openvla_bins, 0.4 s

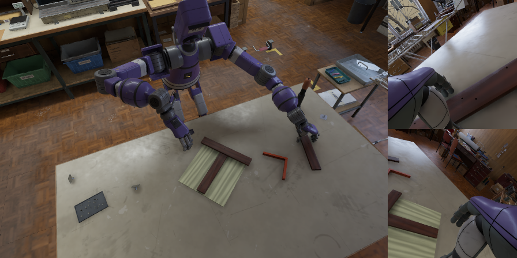R -49 49 1011, 5 61 79, 66 57 -48, 68, tips 15 5 124, 21 88 126, 4 88 125, -13 89 122. L 647 65 1303, 6 67 74, -100 5 4, 72, tips 15 -3 125, 21 -90 126, 4 -90 125, -12 -91 122. Base. Camera 1119, -5 -61 -79

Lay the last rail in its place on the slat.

128 128 128 128 128 128 181 128 128 128 128 128 128 128 128 128 128 128 128 127 128 128 127 127 129 169 128 125 128 128 131 128 128 133 128 128 132 128 128 128 128
